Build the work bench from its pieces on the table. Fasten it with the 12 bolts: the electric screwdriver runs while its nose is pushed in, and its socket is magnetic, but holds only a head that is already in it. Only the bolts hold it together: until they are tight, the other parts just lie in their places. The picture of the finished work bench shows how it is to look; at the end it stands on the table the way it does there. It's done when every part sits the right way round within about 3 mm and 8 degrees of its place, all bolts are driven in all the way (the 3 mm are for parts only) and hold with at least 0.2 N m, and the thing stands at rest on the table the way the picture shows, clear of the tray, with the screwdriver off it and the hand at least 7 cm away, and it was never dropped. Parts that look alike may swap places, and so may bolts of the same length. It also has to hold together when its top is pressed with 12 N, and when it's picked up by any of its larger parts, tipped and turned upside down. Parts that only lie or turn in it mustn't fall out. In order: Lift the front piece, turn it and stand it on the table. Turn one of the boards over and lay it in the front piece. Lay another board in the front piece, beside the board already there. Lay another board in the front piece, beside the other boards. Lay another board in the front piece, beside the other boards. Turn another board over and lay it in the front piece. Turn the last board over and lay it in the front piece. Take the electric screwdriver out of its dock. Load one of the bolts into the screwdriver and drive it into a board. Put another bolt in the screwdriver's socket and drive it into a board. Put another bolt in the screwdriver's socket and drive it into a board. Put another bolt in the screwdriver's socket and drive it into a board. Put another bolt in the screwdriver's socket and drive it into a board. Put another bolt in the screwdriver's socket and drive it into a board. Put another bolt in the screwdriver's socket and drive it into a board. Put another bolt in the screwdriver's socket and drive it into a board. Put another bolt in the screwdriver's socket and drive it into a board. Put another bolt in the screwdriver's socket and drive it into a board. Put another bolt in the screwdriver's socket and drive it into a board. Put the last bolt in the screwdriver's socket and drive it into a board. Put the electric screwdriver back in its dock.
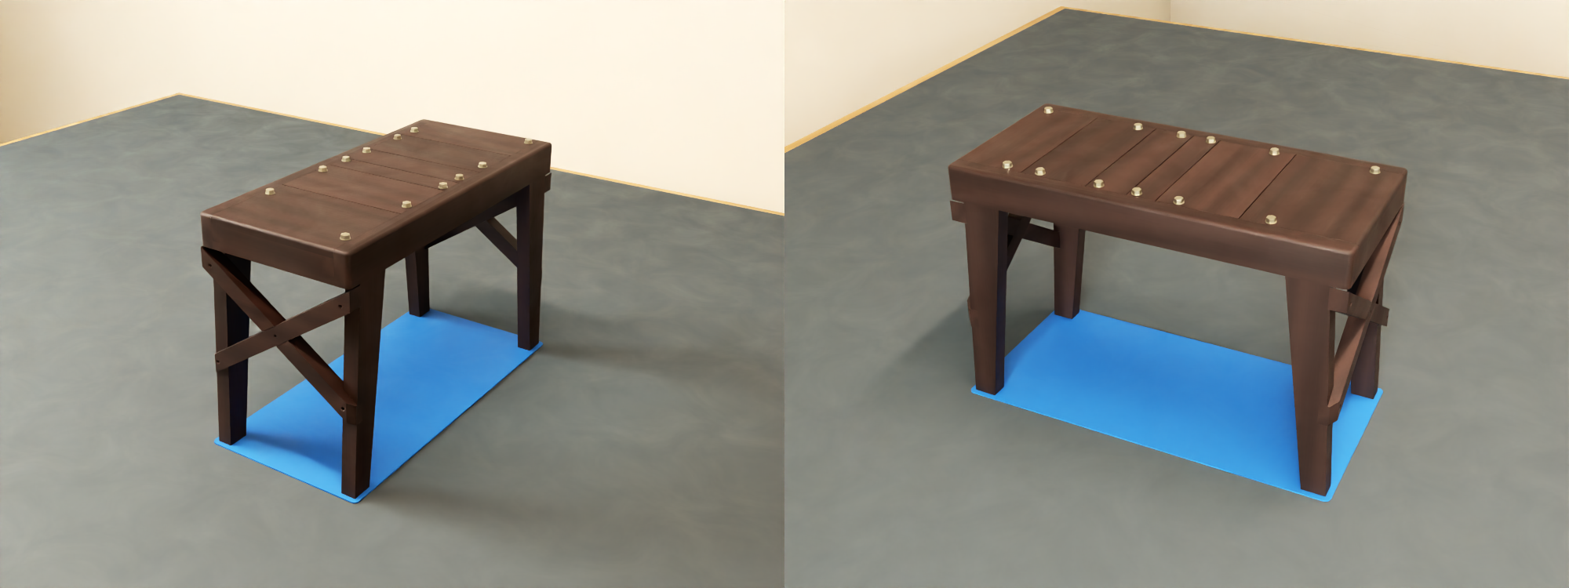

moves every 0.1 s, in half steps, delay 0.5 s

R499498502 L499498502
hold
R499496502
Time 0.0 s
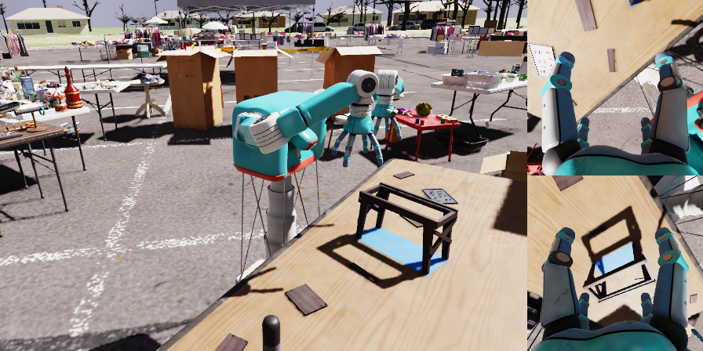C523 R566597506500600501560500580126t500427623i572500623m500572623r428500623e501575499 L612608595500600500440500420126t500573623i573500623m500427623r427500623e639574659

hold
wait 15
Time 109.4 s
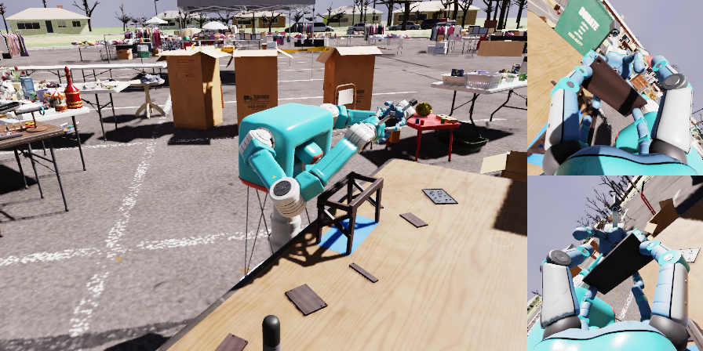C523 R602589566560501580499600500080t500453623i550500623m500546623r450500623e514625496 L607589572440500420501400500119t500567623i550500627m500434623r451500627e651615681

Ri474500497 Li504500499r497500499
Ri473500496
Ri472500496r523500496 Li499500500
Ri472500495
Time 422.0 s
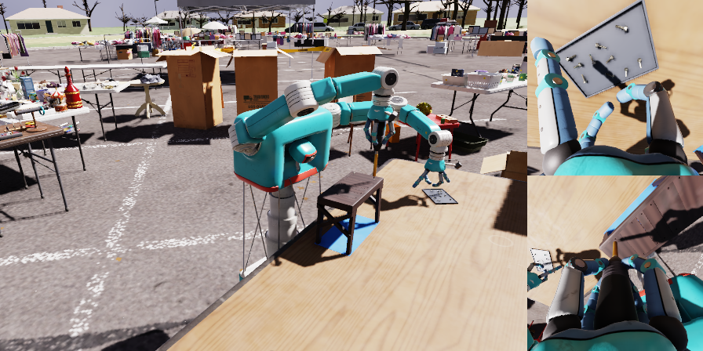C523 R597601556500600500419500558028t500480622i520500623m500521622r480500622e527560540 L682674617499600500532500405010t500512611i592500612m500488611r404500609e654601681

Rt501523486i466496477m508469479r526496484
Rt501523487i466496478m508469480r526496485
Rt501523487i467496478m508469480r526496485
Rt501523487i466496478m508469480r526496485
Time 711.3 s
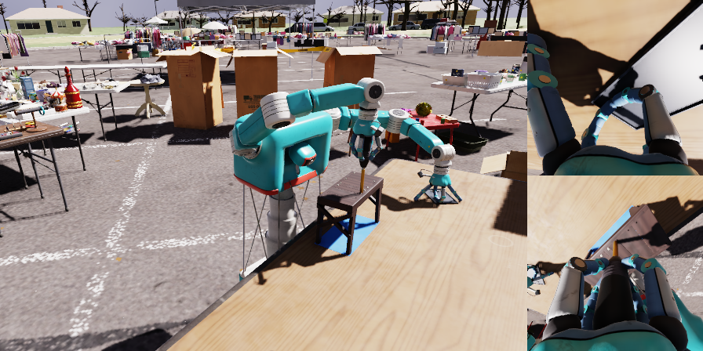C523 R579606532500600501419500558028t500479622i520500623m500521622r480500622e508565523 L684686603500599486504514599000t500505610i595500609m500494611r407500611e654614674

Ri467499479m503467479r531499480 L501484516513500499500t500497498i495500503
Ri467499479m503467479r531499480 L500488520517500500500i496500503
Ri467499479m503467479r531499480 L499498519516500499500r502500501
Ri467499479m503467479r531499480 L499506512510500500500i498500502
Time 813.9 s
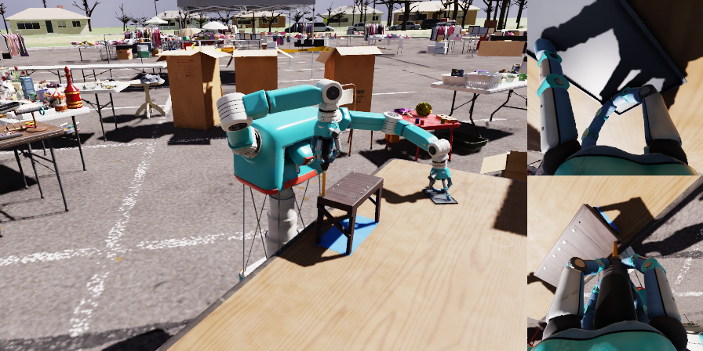C523 R546606527499600499419500559028t500480622i521500623m500521622r480500622e476564516 L697686627519598498402519504000t500505610i591500613m500494611r411500615e653620691

Rt501523487i467499478m504468479r530499481 L489490495496450512500i499500501
Rt501523487i467499478m504468479r530499481 L489492495497442515500
Rt501523487i467499478m504468480r530499481 L486494495495440516500
Rt501523487i467499478m504468480r530499481 L488496496494446515500
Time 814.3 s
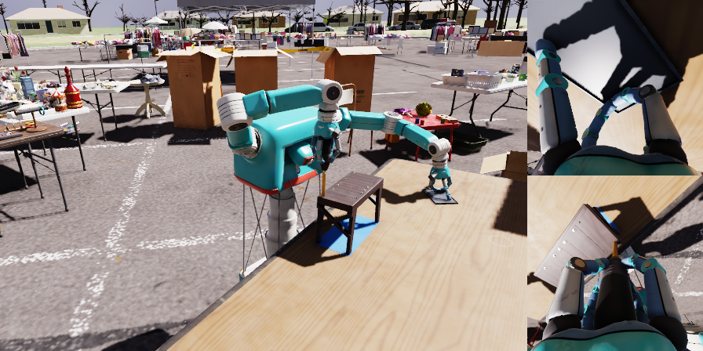C523 R546606527499600499419500559028t500480622i521500623m500521622r480500622e476564516 L697685627517599500401517497000t500505610i590500614m500494611r416500617e653620690

Rt501523487i467499478m504468480r530499481 L491502499496458512500
Rt501523487i467499478m504468480r530499481 L494506498500474507500
Rt501523487i467499478m504468480r530499481 L497508498500488503500
Rt501523487i467499478m504468480r530499481 L498504499t500499499m500503498
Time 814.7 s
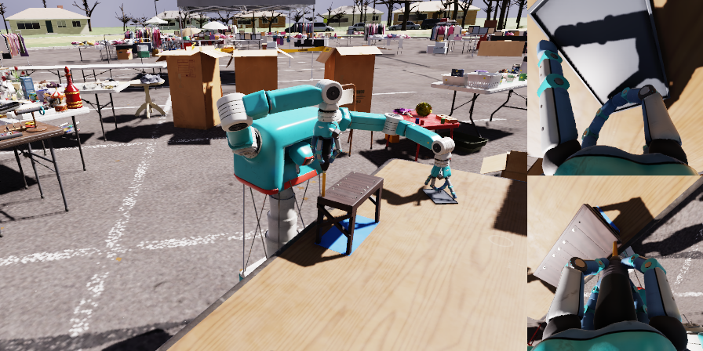C523 R546606527499600499419500559028t500480622i521500623m500521622r480500622e476564516 L694684626506600501410506458000t500505610i589500615m500494611r417500618e653620687

Rt501523487i467499478m504468480r530499481 L499500502t500499500m500501500
Rt501523487i467499478m504468480r530499481 Lt500502500m500499500
Rt501523487i467499478m504468480r530499481 Lt500503500m500497500
Rt501523487i467499478m504468480r530499481 Lt500505500m500495500
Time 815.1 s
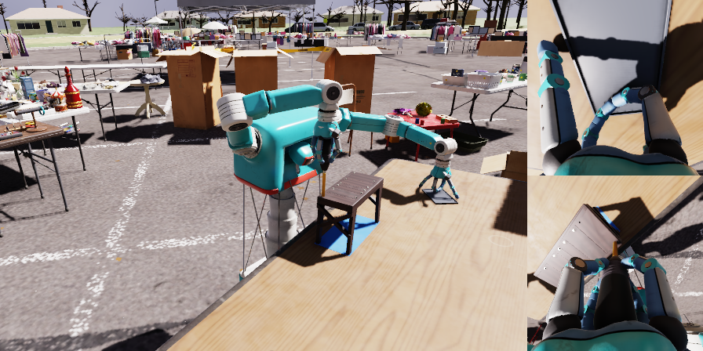C523 R546606527499600499419500559028t500480622i521500623m500521622r480500622e476564516 L693685625499600500421500439000t500505610i589500615m500494611r417500618e653622685

Rt501523487i467499478m504468480r530499481 Lt500504500m500495500
Rt501523487i467499478m504468480r530499481
Rt501523487i467499478m504468480r530499481
Rt501523487i467499478m504468480r530499481
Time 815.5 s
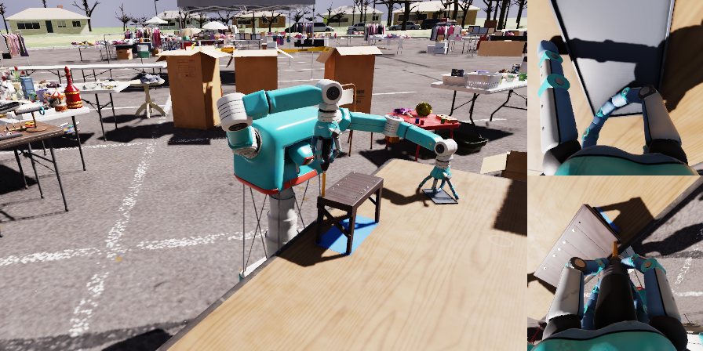C523 R546606527499600499419500559028t500480622i521500623m500521622r480500622e476564516 L693685625499600500421500439000t500506610i589500615m500494611r417500618e653622685

Rt501523487i467499478m504468480r530499481
Rt501523487i467499478m504468480r530499481
Rt501523487i467499478m504468480r530499481
Rt501523487i467499478m504468480r530499481
Rt501523487i467499478m504468480r530499481
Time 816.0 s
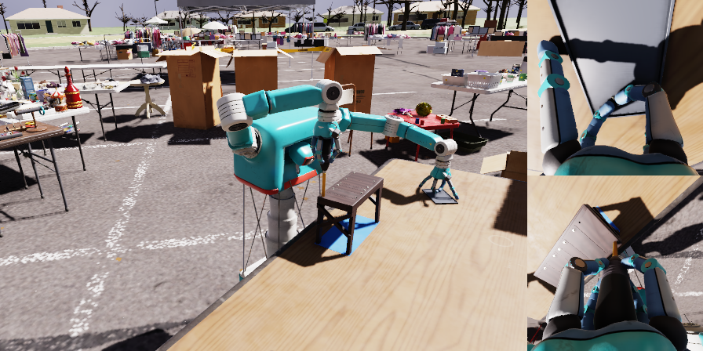C523 R546606527499600499419500559028t500480622i521500623m500521622r480500622e476564516 L693685625499600500421500439007t500510610i589500615m500489611r417500618e653622685

Rt501523487i467499478m504468480r530499481
Rt501523487i467499478m504468480r530499481
Rt501523487i467499478m504468480r530499481 L500502500
Rt501523487i467499478m504468480r530499481 L500504500
Rt501523487i467499478m504468480r530499481 L499506502
Rt501523487i467499478m504468480r530499481 L499508502t500497501i507500494m500505500r488500491
Rt501523487i467499478m504468480r530499481 Lt500496501
Rt501523487i467499478m504468480r530499481 Lt500496501i507500494m500505500
Rt501523487i467499478m504468480r530499481 Lt500496501m500504501
Rt501523487i467499478m504468480r530499481 Lt500501500i503500497m500501500
Rt501523487i467499478m504468480r530499481 Lt500498498i500500499m500504497r501500501
Rt501523487i467499478m504468480r530499481 Li498500502r503500502
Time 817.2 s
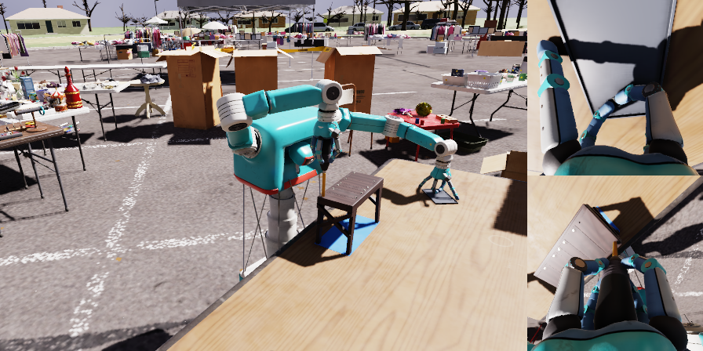C523 R546606527499600499419500559028t500480622i521500623m500521622r480500622e476564516 L693686625500600500421500439004t500508610i591500613m500491611r412500614e653622685

Rt501523487i467499478m504468480r530499481 Lt500497499i498500502m500504498r503500503
Rt501523487i467499478m504468480r530499481 Li499500501r503500503
Rt501523487i467499478m504468480r530499481 Lr503500503
Rt501523487i467499478m504468480r530499481 Li499500501r505500504
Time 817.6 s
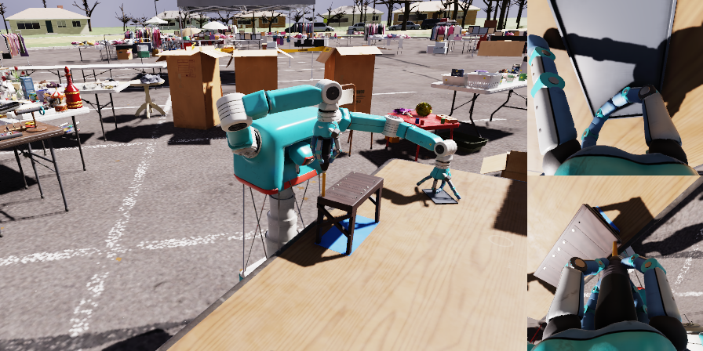C523 R546606527499600499419500559028t500480622i521500623m500521622r480500622e476564516 L693686625500600500421500439000t500506610i595500610m500494610r404500609e653623685

Rt501523487i467499478m504468480r530499481 L499500502
Rt501523487i467499478m504468480r530499481 L499498502
Rt501523487i467499478m504468480r530499481 L499492502
Rt501523487i467499478m504468480r530499481 L499486502m500505497r502500502
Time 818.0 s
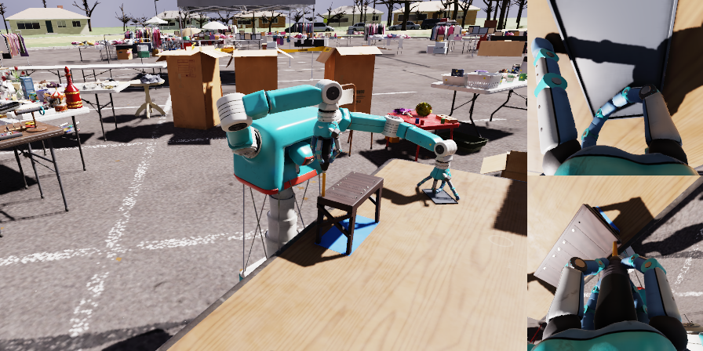C523 R546606527499600499419500559028t500480622i521500623m500521622r480500622e476564516 L693686625500600500421500439000t500505610i592500612m500494610r408500612e653623685

Rt501523487i467499478m504468480r530499481 L500480500t500497498r502500501
Rt501523487i467499478m504468480r531499481 L500478500t500496497i499500501m500506495r502500501
Rt501523487i467499478m504468480r531499481 L500480500i498500502m500507495
Rt501523487i467499478m504468480r531499481 L500484500t500495496i497500502m500508494r504500502
Rt501523487i467499478m504468480r530499481 Li497500502m500509494r506500503
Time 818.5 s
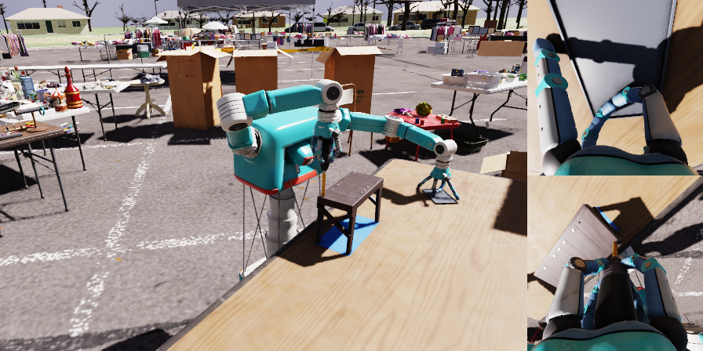C523 R546606527499600499419500559028t500480622i521500623m500521622r480500622e476564516 L693686626500600500421500439000t500505610i591500613m500494610r411500614e653622686

Rt501523487i467499478m504468480r531499481 Lt500494496i497500502m500510493r506500503
Rt501523487i467499478m504468480r531499481 Lt500494495i495500503m500510492r505500503
Rt501523487i467499478m504468480r531499481 Li495500503r504500502
Rt501523487i467499478m504468480r531499481 Li495500503r504500502
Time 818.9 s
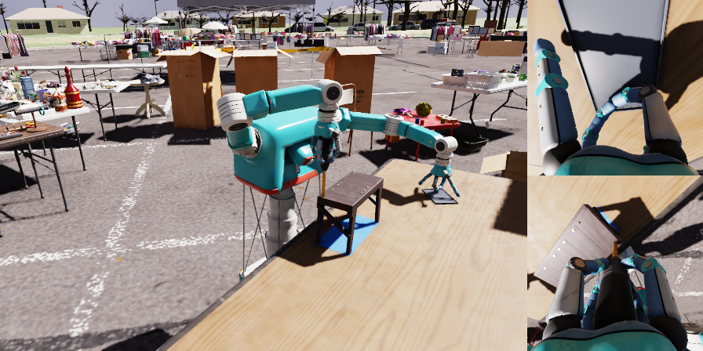C523 R546606527499600499419500559028t500480622i521500623m500521622r480500622e476564516 L693682625500600500421500439000t500505610i590500614m500494611r413500616e653620686

Rt501523487i467499478m504468480r531499481 Lt500495496i495500503m500508494r504500502
Rt501523487i467499478m504468480r531499481 L497496500t500496497i495500502m500507495
Rt501523487i467499478m504468480r531499481 Lm500506495
Rt501523487i467499478m504468480r531499481 Lt500497498i498500501m500505496
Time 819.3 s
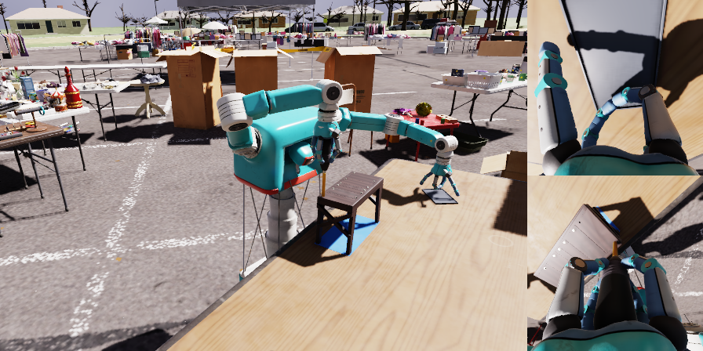C523 R546606527499600499419500559028t500480622i521500623m500521622r480500622e476564516 L693682625500600500421500439000t500505611i585500617m500494611r420500619e653620686

Rt501523487i467499478m504468480r531499481 Li499500500r499500500
Rt501523487i467499478m504468480r531499481 Li501500500m500504497r497500499
Rt501523487i467499478m504468480r531499481 Lt500498498i502500499r496500498
Rt501523487i467499478m504468480r531499481 Li503500498r496500498
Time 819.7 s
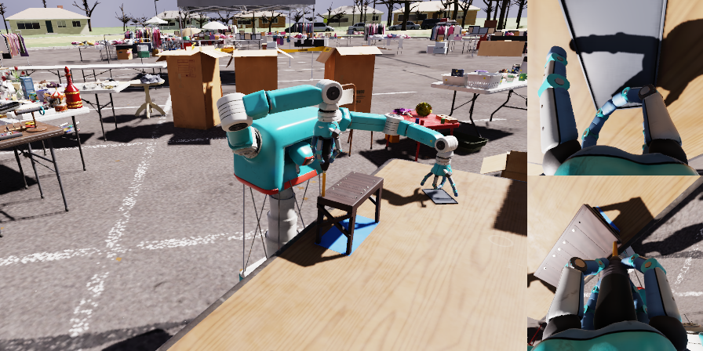C523 R546606527499600499419500559028t500480622i521500623m500521622r480500622e476564516 L693682625500600500421500439000t500505611i579500620m500494611r424500621e653620686

Rt501523487i467499478m504468480r531499481 L500492500i503500498r496500498
Ri467499478m504468479r531499480 L497486500i503500498
Ri467499478m504468479r531499480 L491476499498494499500i503500499r497500498
Rt501523487i467499478m504468480r531499481 L483466493497488500500
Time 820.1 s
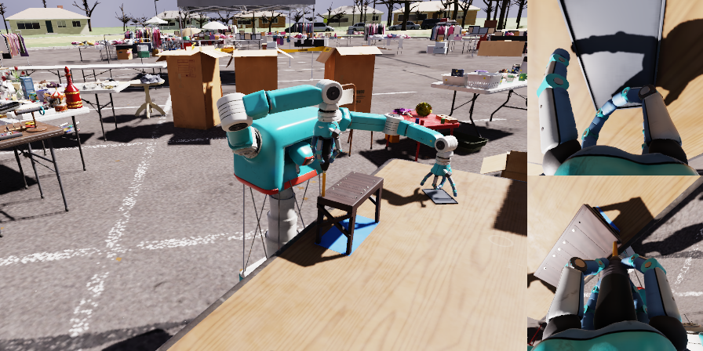C523 R546606527499600499419500559028t500480622i521500623m500521622r480500622e476564516 L693682625500600500421500439000t500505611i579500620m500494611r421500620e653620686

R497502500t501523487i467499478m504468480r531499481 L469456488499478502500t500498499i502500499
R498500499t501523487i467499478m504468480r531499481 L456450483500470503500
R498496499t501523486i467499478m504468479r531499480 L446446478498462503500
R497492500t501523487i467499478m504468480r531499481 L439446475495456506500r499500500
R499486502t501523487i467499478m504468480r531499481 L434448475495452511500
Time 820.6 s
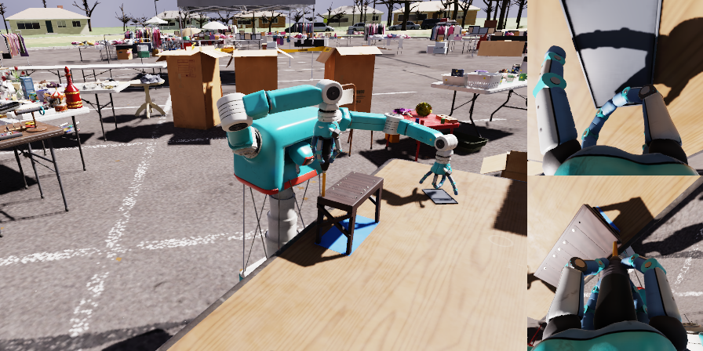C523 R546606527499600499419500559028t500480622i521500623m500521622r480500622e476564516 L691678625500600499423500436000t500505611i583500618m500494611r418500618e654618687

R499478502t501523487i467499478m504468480r531499481 L433448473495452514500
R502472504t501523486i467499477m504468479r531499480 L433448473493452517500e500480503
R506472509502500497500t501523486i467499478m504468479r531499480 L433448476490452520500
R517472517506500495500t501523486i467499478m504468479r531499480 L433446476490452525500r500500499
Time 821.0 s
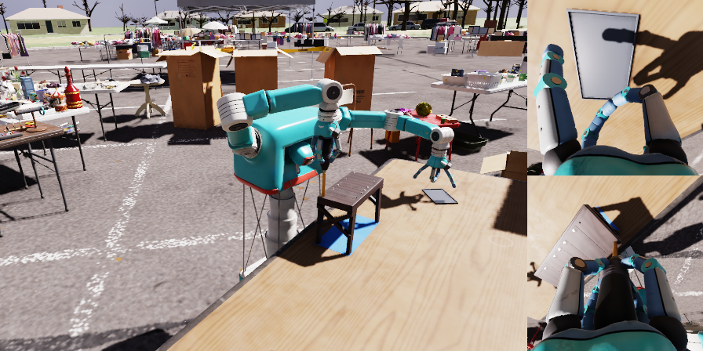C523 R546605527499600499419500559028t500480622i521500623m500521622r480500622e476564516 L682668621498600498440497420000t500505611i584500617m500494611r416500618e654615689

R532472528509500491500t501523486i467499478m504468479r531499480 L432446475490452527500
R548472542512500487500t501523486i467499478m504468479r531499480 L434448475489452532500
R560472554517500480500t501523486i467499478m504468479r531499480e533488509 L434448475489454536500r499500500
R570470561519500477500t501523486i467499478m504468479r531499480 L436450476487458542500
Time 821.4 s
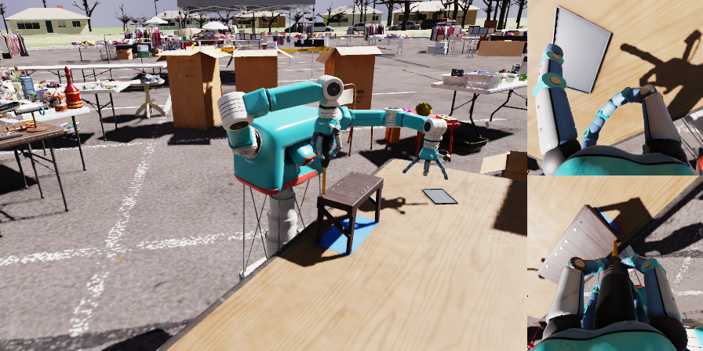C523 R547602527499600500419499559028t500480622i521500623m500521622r480500622e477563517 L667658614489599490473488404000t500505611i584500617m500494611r415500617e654611690

R573468563521500478500t501523486i467499478m504468479r531499480 L438450477487460545500
R576470565522500476500t501523486i467499478m504468479r531499480 L440452476489462549500
R576472562522500476500t501523486i467499478m504468479r531499480 L442456478488466551500
R576470562522500476500t501523486i467499478m504468479r531499480 L444458479487470552500
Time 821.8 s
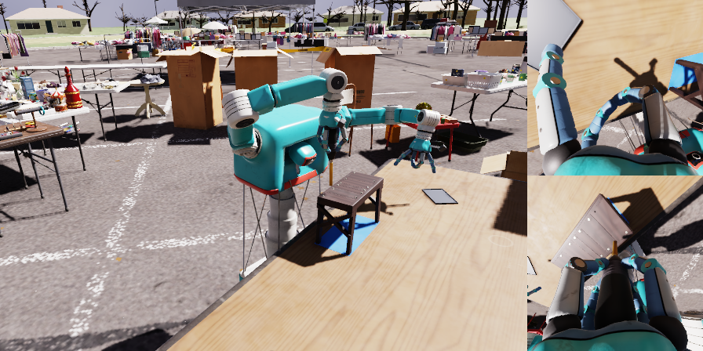C523 R555597534507599508419501559028t500480622i521500623m500521622r480500622e483561518 L653647608475594476512478403000t500505611i584500617m500494611r416500617e653609692

R575470564522500476500t501523486i467499478m504468479r531499480 L449462482490474552500m500503498
R575474564519500477500t501523486i467499478m504468479r531499480 L457466484491478546500
R573478563519500477500t501523486i467499478m504468479r531499480e544502515 L465472487493484537500r499500499
R565488560517500480500t501523486i467499478m504468479r531499480 L476480492494490525500
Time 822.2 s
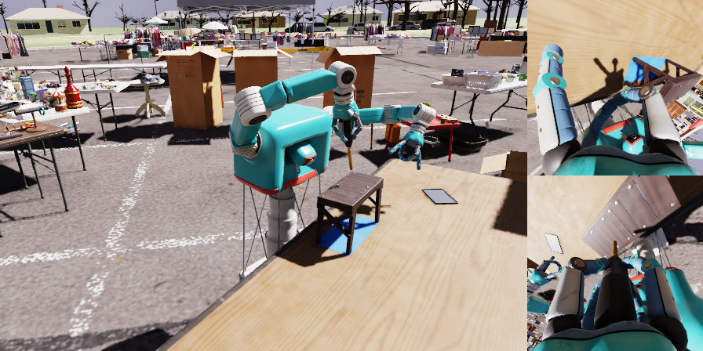C523 R572591548523594524420505559028t500480622i521500623m500521622r480500622e493561520 L639636602454578457547481414000t500505611i584500617m500494611r415500617e653611695

R557498554513500485500t501523486i467499478m504468479r531499480 L485486497495494516500
R547514547509500491500i467499478m504468479r531499480 L492492497497498508500r501500500
R541524539504500495500i467499478m504468479r531499480
R531526532t501523487i467499478m504468479r531499480
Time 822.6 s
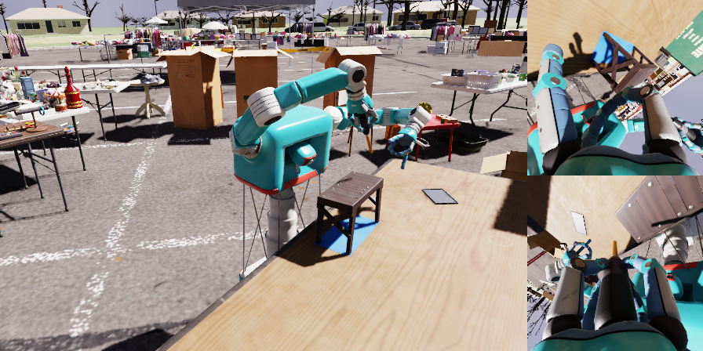C523 R589586562538584538421509560028t500480622i521500623m500521622r480500622e503562523 L628628597440555442567495426000t500505611i584500617m500494611r415500617e652615699

R523522526501500498500t501523487i467499478m504468479r531499480
R514514518t501523487i467499478m504468479r531499480
R509508509t501523486i467499478m504468479r531499480
Rt501523486i467499478m504468479r531499480
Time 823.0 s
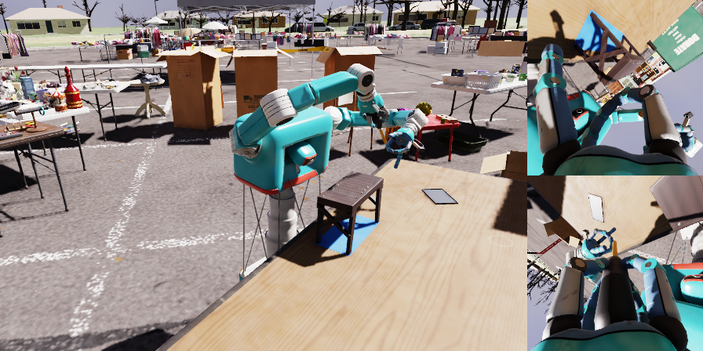C523 R601588574545577545422510561028t500480622i521500623m500521622r480500622e512564526 L626626596437547438570500428000t500505611i584500617m500494611r415500617e652616699

Rt501523487i467499478m504468479r531499480
Rt501523487i467499478m504468479r531499480
Rt501523487i467499478m504468479r531499480
Rt501523487i467499478m504468479r531499480
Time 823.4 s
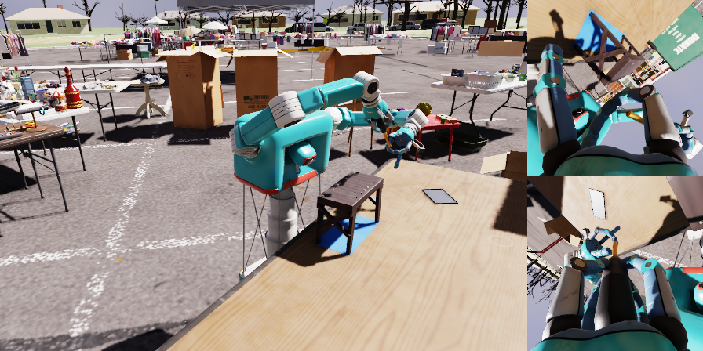C523 R606593579546576546422510561028t500480622i521500623m500521622r480500622e516565527 L626626596437547438570500428000t500505611i584500617m500494611r416500617e652616699

Rt501523487i467499478m504468479r531499480
Rt501523487i467499478m504468479r531499480
Rt501523487i467499478m504468479r531499480
Rt501523487i467499478m504468479r531499480
Rt501523487i467499478m504468479r531499480
Rt501523487i467499478m504468479r531499480
Rt501523487i467499478m504468479r531499480
Rt501523487i467499478m504468479r531499480
R499496502498498499500t501523487i467499478m504468479r531499480
R502502504491486491500t501523487i467499478m504468479r531499480
R506510505483474483500t501523487i467499478m504468479r531499480
R509514504481470481500t501523487i467499478m504468479r531499480
R509510504482472484500t501523487i467499478m504468479r531499480
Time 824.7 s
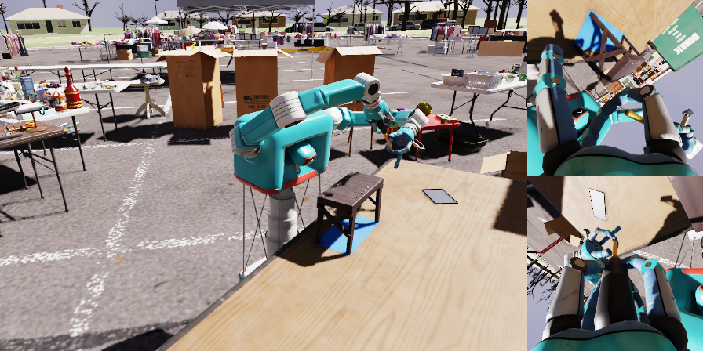C523 R606594579546576546422510561028t500480622i521500623m500521622r480500622e516566527 L626626596437547438570500428000t500505611i584500617m500494611r416500617e652616699

R506506505490484490500t501523487i467499478m504468479r531499480 Lt500498498
R502502507t501523487i467499478m504468479r531499480
R501500506t501523487i467499478m504468479r531499480
Rt501523487i467499478m504468479r531499480
